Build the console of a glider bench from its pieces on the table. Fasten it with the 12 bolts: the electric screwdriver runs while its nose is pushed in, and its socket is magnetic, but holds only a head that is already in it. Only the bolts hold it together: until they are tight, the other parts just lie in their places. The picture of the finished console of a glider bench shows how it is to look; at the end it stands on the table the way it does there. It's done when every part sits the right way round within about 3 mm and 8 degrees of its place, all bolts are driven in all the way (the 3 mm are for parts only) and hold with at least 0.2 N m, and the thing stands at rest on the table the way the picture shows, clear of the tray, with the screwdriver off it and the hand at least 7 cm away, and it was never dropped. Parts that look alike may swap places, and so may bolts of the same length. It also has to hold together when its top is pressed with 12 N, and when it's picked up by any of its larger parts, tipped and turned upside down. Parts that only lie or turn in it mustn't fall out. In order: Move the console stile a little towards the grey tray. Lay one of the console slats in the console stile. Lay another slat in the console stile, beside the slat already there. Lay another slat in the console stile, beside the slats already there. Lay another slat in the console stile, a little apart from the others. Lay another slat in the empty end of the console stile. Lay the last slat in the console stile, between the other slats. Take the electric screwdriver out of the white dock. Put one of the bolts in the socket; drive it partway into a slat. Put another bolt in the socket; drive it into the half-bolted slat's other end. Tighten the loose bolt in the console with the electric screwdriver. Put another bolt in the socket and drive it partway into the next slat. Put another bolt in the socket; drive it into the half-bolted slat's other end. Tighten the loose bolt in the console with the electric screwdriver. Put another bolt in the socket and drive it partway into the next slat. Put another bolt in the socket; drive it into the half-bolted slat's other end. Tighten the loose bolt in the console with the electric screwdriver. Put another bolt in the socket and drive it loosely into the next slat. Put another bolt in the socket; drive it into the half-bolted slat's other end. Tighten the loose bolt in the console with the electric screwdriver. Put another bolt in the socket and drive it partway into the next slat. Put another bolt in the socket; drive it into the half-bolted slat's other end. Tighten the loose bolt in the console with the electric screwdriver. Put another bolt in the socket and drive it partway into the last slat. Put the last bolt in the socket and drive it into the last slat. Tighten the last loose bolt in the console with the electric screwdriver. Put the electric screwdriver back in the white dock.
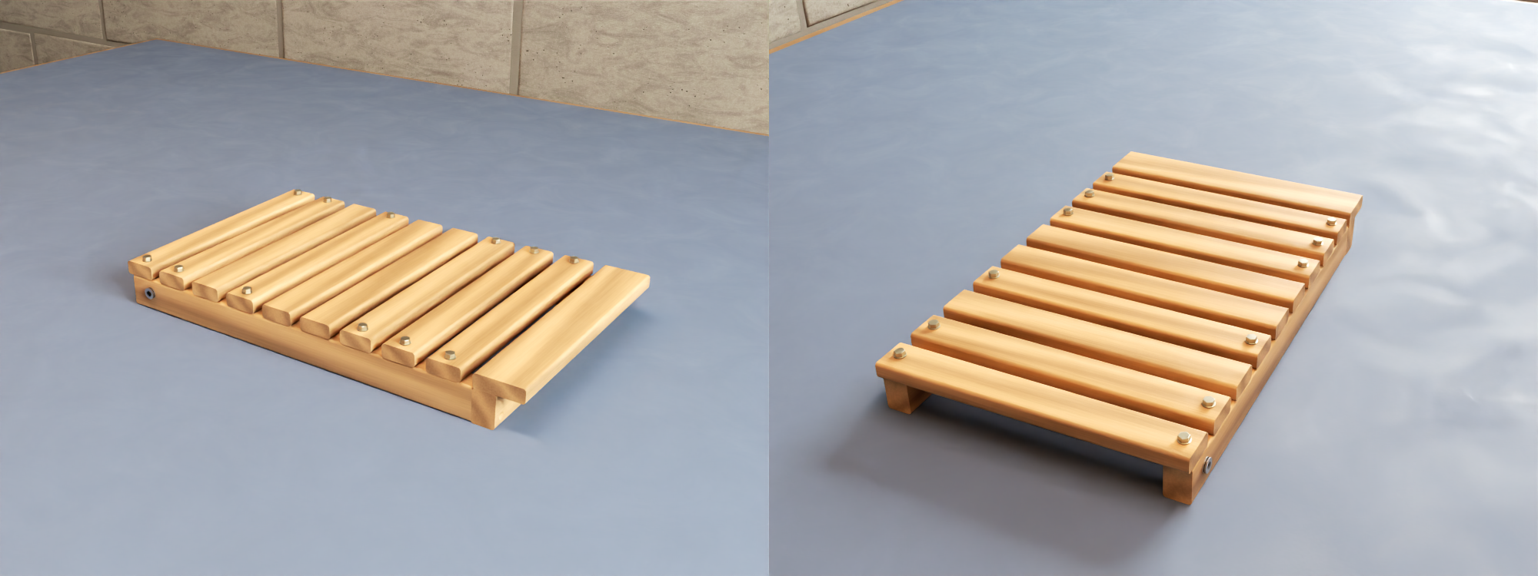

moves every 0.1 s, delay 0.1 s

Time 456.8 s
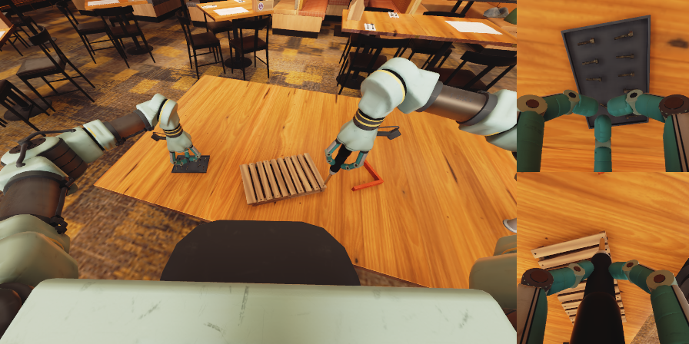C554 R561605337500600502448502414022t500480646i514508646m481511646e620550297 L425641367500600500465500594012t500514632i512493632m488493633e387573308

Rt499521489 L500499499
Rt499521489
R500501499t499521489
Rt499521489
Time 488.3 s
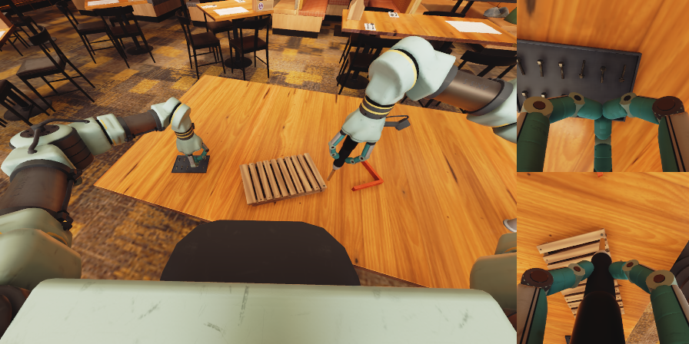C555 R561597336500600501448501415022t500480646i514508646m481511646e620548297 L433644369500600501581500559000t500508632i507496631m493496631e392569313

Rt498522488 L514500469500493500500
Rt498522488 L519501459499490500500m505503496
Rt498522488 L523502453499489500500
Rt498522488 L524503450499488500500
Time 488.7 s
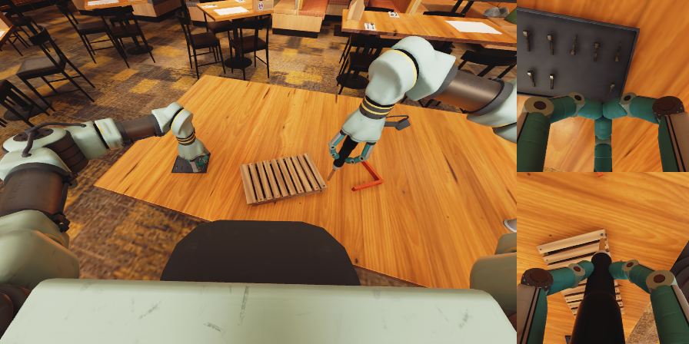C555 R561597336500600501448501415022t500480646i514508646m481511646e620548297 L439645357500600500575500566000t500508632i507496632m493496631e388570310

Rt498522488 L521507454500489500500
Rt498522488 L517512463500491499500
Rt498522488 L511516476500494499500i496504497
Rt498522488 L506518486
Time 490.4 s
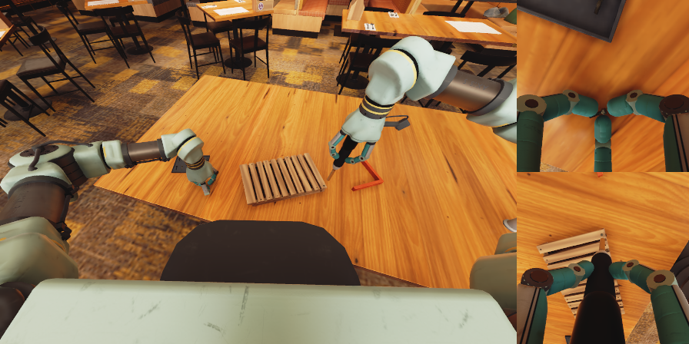C554 R561597336500600501448501415022t500480646i514508646m481511646e620548298 L446651342501600500567499574012t500514632i512493632m488493632e387576307

Rt498522488 L496483495500532500500i501500501
Rt498522488m525482483 L495486493500546500500t500501501m499500501
Rt498522488 L495490492500554500500
Rt498522488 L496490492500556500500
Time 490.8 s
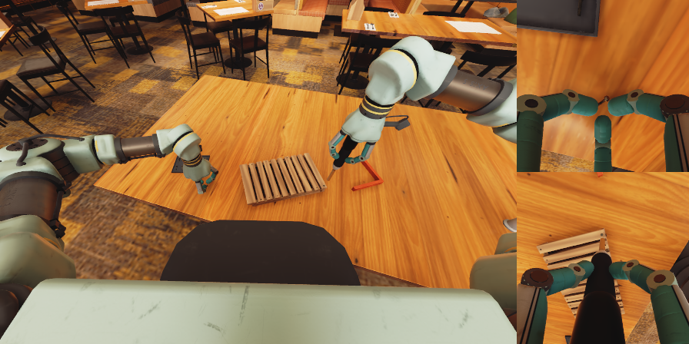C554 R561597336500600502448501415022t500480646i514508646m481511646e620548298 L444647341501600500592499538014t500515633i513493633m487493633e385570307

Rt498522488 L495490493500557500500
Rt498522488 L496491495500547500500m500499500
Rt498522488 L497494496500530500500
Rt498522488
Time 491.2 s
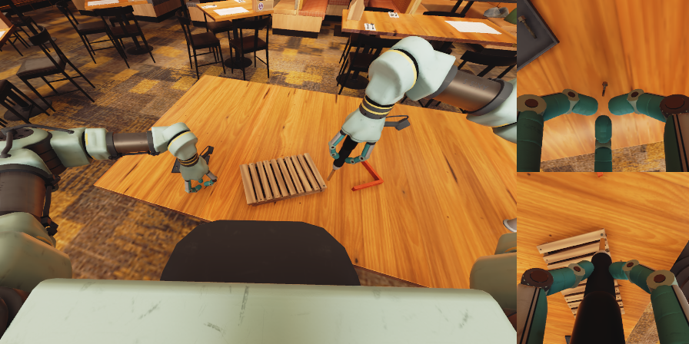C554 R561597336500600502448501415022t500480646i514508646m481511646e620548298 L443644339500600499599500487014t500515633i513493633m487493633e384564307

Rt498522488
Rt498522488
Rt498522488
Rt498522488
Rt498522488
Rt498522488
Rt498522488
Rt498522488
Rt498522488
Rt498522488
Rt498522488
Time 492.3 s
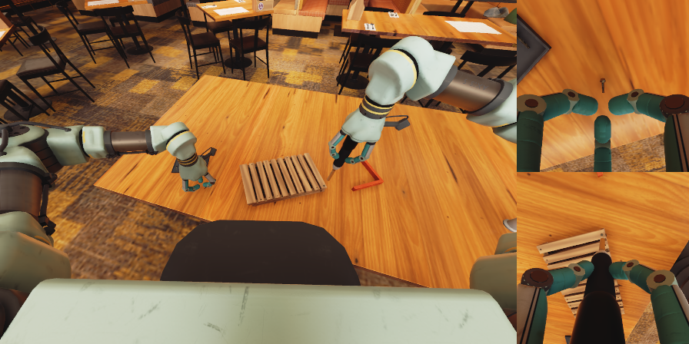C554 R561597336500600502448501415022t500480646i514508646m481511646e620548298 L443644339500600499598499480014t500515633i513493633m487492633e384564307

Rt498522488
Rt498522488
Rt498522488
Rt498522488
Rt498522488 L500502500500499500500
Rt498522488 L500511500501497500500
Rt498522488 L500518501501495501500
Rt498522488 L500520500
Rt498522488m525482482 L500516500500497500500
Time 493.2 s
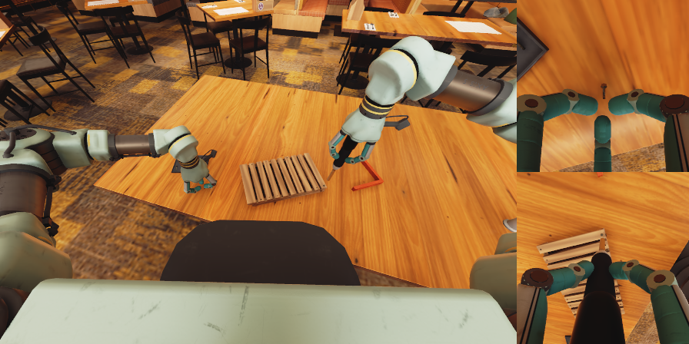C554 R561597336500600502448501415022t500480646i514508646m481511646e620548298 L443649340500600500599500484014t500515633i513493633m487492633e385567308

Rt498522488 L499513499
Rt498522488 L499509499
Rt498522488
Rt498522488
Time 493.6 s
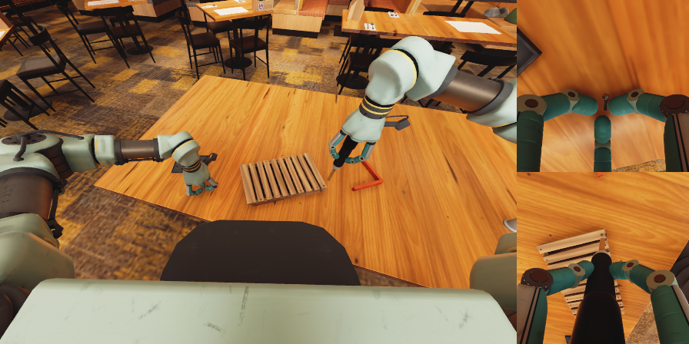C554 R561597336500600502448501415022t500480646i514508646m481511646e620548298 L443652340500600500599500486014t500515633i513493632m487492633e385569307

Rt498522488
Rt498522488 Lt500495500i496502500m504503500
Rt498522488
Rt498522488 Li496502500m504503500
Rt498522488 Lt500496500i496502500m504502500
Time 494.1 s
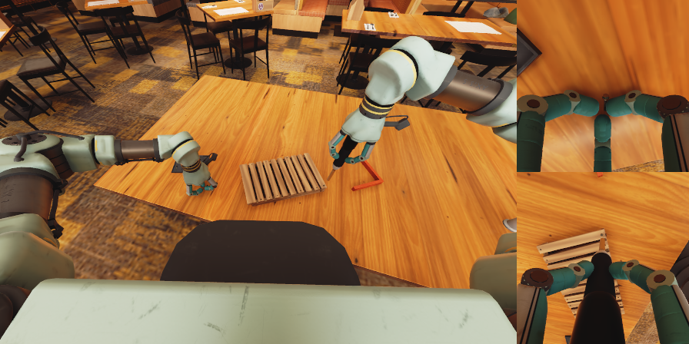C554 R561597336500600502448501415022t500480646i514508646m481511646e620548298 L443652340500600500599500486007t500511632i510494632m490494632e385569307

Rt498522488 Lt500496500i496502500m504502500
Rt498522488 Lt500496500i496502500m504502500
Rt498522488 Lt500496500i496502500m504502500
Rt498522488 Lt500499499i499501499m501501499
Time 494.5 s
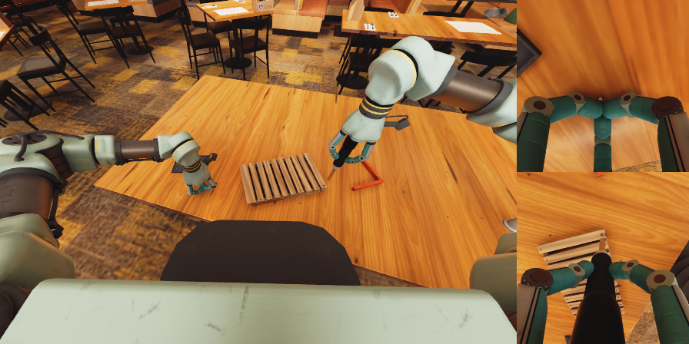C554 R561597336500600502448501415022t500480646i514508646m481511646e620548298 L443652340500600500599500486000t500507633i507495633m493496633e385569308

Rt498522488 Lt500498497i496503496m504503496
Rt498522488
Rt498522488 L500498498t500496498m505503497
Rt498522488 L500488499
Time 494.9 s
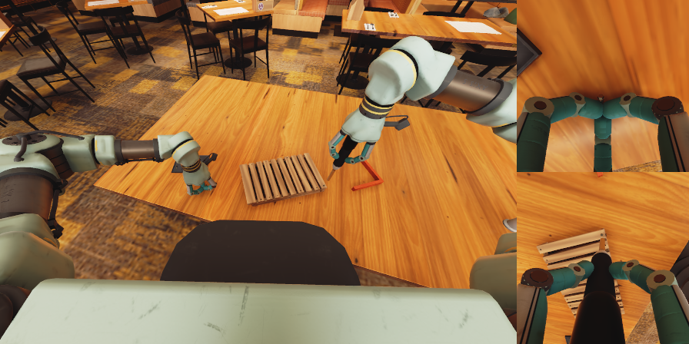C554 R561597336500600501448501415022t500480646i514508646m481511646e620548298 L443652340500600500599500486000t500508632i507496632m493496632e385569307

Rt498522488 L501479499
Rt498522488 L501471500
Rt498522488 L500473499
Rt498522488 L499481499t500497498
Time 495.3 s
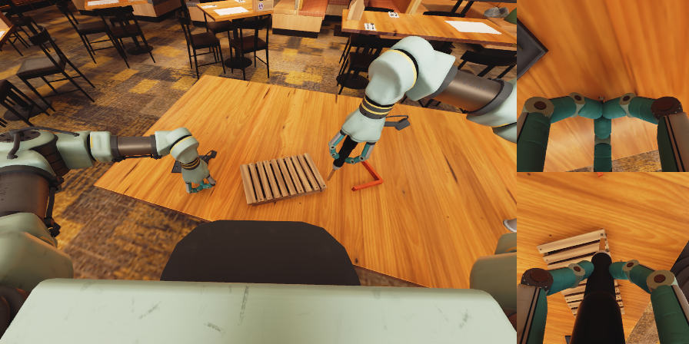C554 R561597336500600502448501415022t500480646i514508646m481511646e620548298 L443645340500600500599500486000t500507632i507495632m493496633e384565307

Rt498522488
Rt498522488
Rt498522488
Rt498522488
Rt498522488
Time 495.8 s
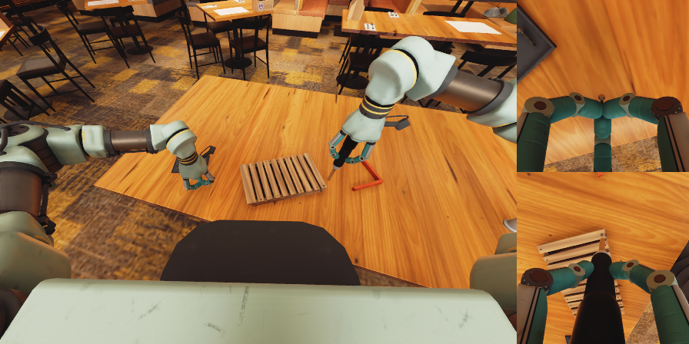C554 R561597336500600501448501415022t500480646i514508646m481511646e620548298 L443643340500600500599500486000t500507632i507495632m493496633e384564307

Rt498522488 Li496504497
Rt498522488
Rt498522488
Rt498522488
Rt498522488
Rt498522488
Rt498522488
Rt498522488
Rt498522488
Rt498522488
Rt498522488
Rt498522488
Rt498522488
Rt498522488
Rt498522488
Rt498522488
Rt498522488
Rt498522488
Rt498522488
Rt498522488
R499492499t498522488 L500494499
R499478498t498522488 L501481499
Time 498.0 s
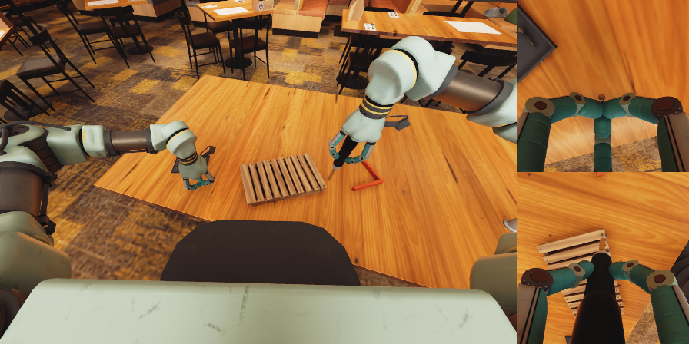C554 R561597336500600501448501415022t500480646i514508646m481511646e620548298 L443642340500600500599500486000t500507632i507496633m493496633e384564307

R498461498t498522488 L504469499504503496500
R498445497t498522488 L510463499512509487500
R491439497500499500500t498522488 L515463498521515477500
R477441499500496500500t498522488 L518464500528519469500
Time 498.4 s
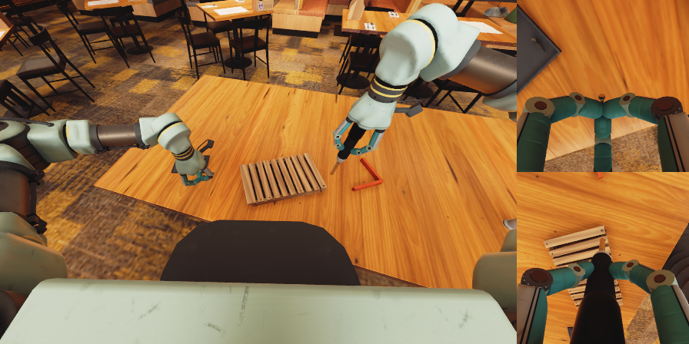C555 R559580336500600502448501414022t500480646i514508646m481511646e618539298 L447631340517598513596487474000t500507632i507496633m493496633e377561302

R461449502500494500500t498522488 L519464501530521465500
R446462506500491500500t498522488 L519465503530521463500
R439473508500491500500t498522488 L519468504527519463500
R439481508500491500500t498522488 L518471504523516465500
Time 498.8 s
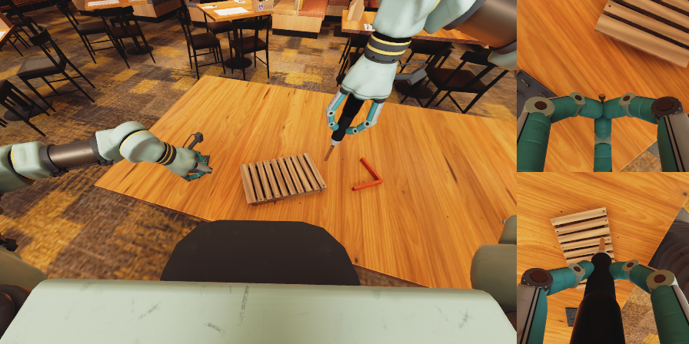C554 R543568338500600501457501410022t500480646i514508646m481511646e606529307 L456620342559574533576464445000t500507632i507496633m493496633e365565284

R444485507500492500500t498522488 L517474503519513467500e488519472
R449487505500492501500t498522488 L516477503516510469500i496503497e495527478
R454488505501492501500t498522488 L514479503514509471500e500538482
R456488505501492501500t498522488 L513479503513508472500
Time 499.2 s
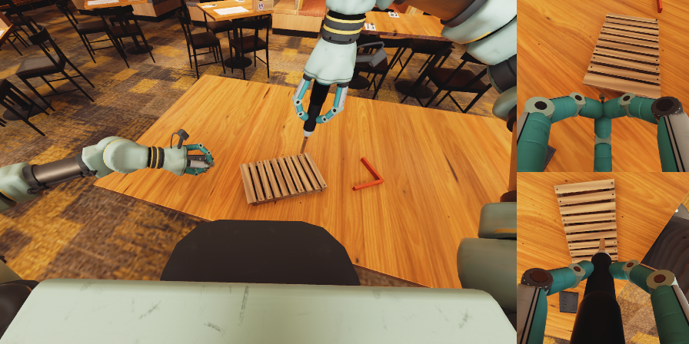C554 R527564340499600501464501407022t500480646i514508646m481511646e590524314 L461612343582547534555454431000t500507632i507496633m493496633e362572275

R453488505501492500500t498522488 L516481504512508473500e514558488
R446487505500491500500t498522488 L521482505512509472500
R439487505500491501500t498522488 L524486506510507477500
R436488505500490501500t498522488 L526493506
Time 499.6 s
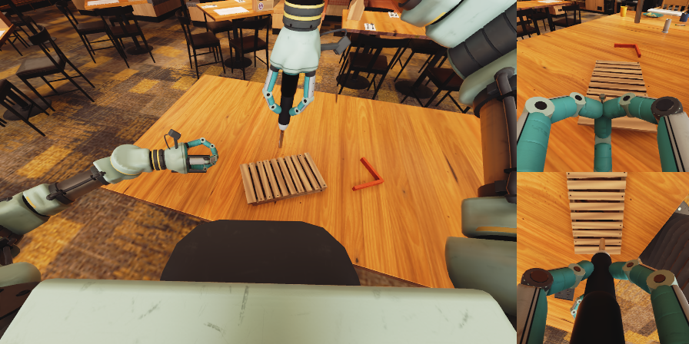C554 R507560343499600501475501403022t500480646i514508646m481511646e574520319 L468605345595513529532450419000t500507632i507496633m493496633e368591272

R435488505500490501500t498522488 L523497504
R436487505501489501500t498522488
R438486506501490501500t498522488 L508498499501500499500
R441485506501490501500t498522488
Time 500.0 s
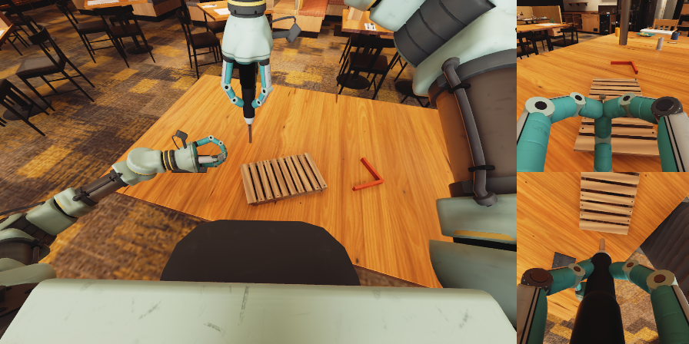C555 R485557345499600501487500401022t500480646i514508646m481511646e552516320 L473605346595510529530450418000t500507632i507496633m493496633e372596274

R451487505500492500500t498522488
R465491503500494500500t498522488
R480498501t498522488
R493508500t498522488 L502499499
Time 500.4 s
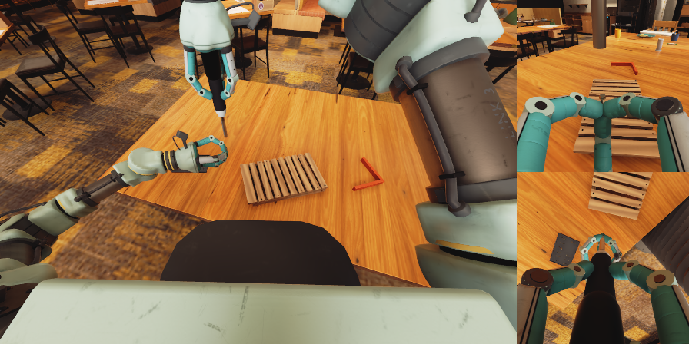C554 R474554347499600500493500400022t500480646i514508646m481511646e537513317 L473605346595509529529450418000t500507632i507496633m493496633e373596274

R500516499t498522488e500517508
R502519498501500501500t498522488
R501515498t498522488
R501508498t498522488
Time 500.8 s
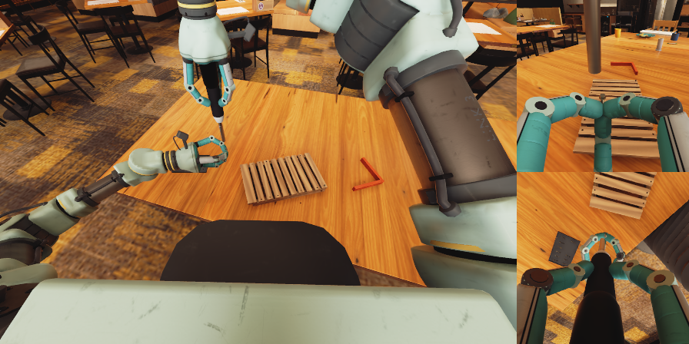C555 R473561347498600501494501400022t500480646i514508646m481511646e537518320 L473605346595509529530450418000t500507632i507496633m493496633e372597274

Rt498522488
Rt498522488
Rt498522488
Rt498522488
Rt498522488
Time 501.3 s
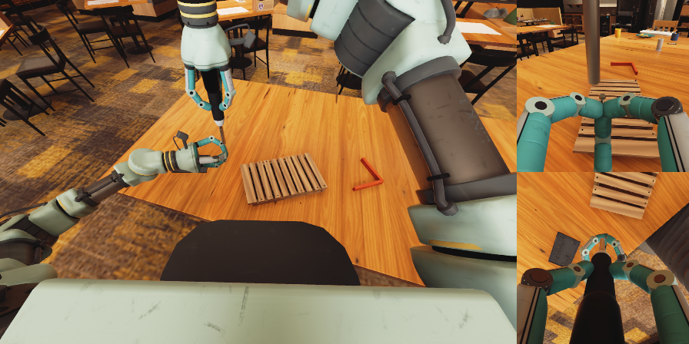C554 R473562347498600501494501400022t500480646i514508646m481511646e538519320 L473605346595509529530450418000t500507632i507496633m493496633e372597274

Rt498522488
Rt498522488
Rt498522488
Rt498522488
Rt498522488
Rt498522488
Rt498522488
Rt498522488
Rt498522488
Rt498523488
Rt498523488
Rt498522488
Rt498522488
Rt498522488
Rt498522488i482490489
Rt498522488
Rt498522488
Rt498522488
Rt498522488
Rt498522488
Rt498522488
Rt498522488
Rt498522488
Rt498522488
Rt498522488
Rt498522488
Rt498522488
Rt498522488i482489489
Rt498522488
Rt498522488 L501498499
Rt498522488 L499495501
Rt498522488 L498493503
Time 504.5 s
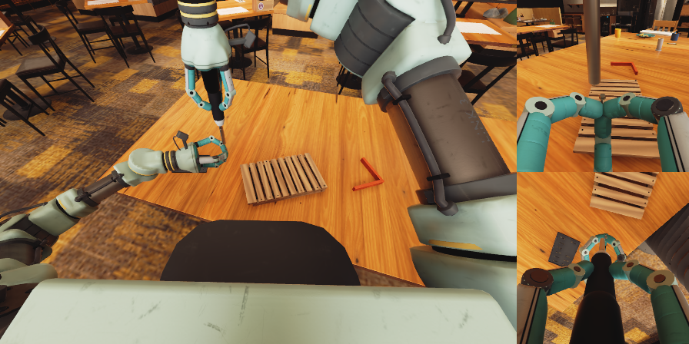C554 R473562347498600501494501400022t500480646i514508646m482511646e538519320 L473605346595509529529450418000t500507632i507496633m493496633e372596274

Rt498522488 L498490504
Rt498522488 L498490504
Rt498522488 L499491502
Rt498522488
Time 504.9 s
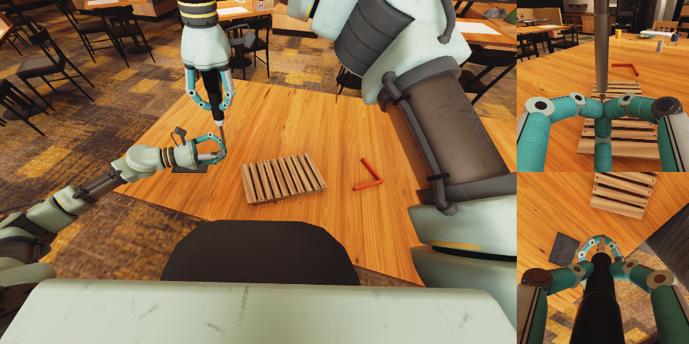C554 R473562347498600501494501400022t500480646i514508646m482511646e538519320 L472602348595509529529451418000t500507632i507496633m493496633e372595275

Rt498522488
Rt498522488 L501498499
Rt498522488
Rt498522488
Rt498522488
Rt498522488
Rt498522488
Rt498522488
Rt498522488
Rt498522488
Rt498522488
Rt498522488
Rt498522488
Rt498522488
Rt498522488
Rt498522488 L502498498
Rt498522488 L503498498
Rt498522488
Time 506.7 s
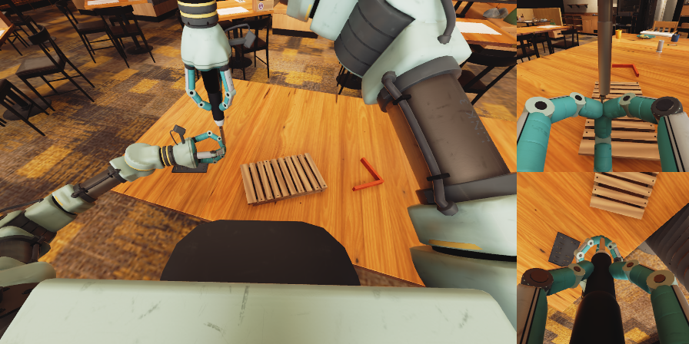C554 R473562347498600501494501400022t500480646i514508646m482511646e538519320 L472602348595509529529450418000t500507632i507496633m493496633e372595276

Rt498522488 L503498499
Rt498522488
Rt498522488 L502497499
Rt498522488 L502496499
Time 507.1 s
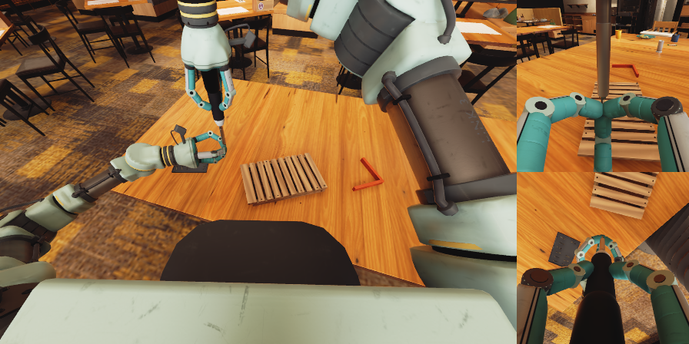C554 R473562347498600501494501400022t500480646i514508646m482511646e538519320 L473602348595509529529450418000t500507632i507496633m493496633e372595276

Rt498522488i482490489 L502495499
Rt498522488 L501495499
Rt498522488
Rt498522488 L500496499
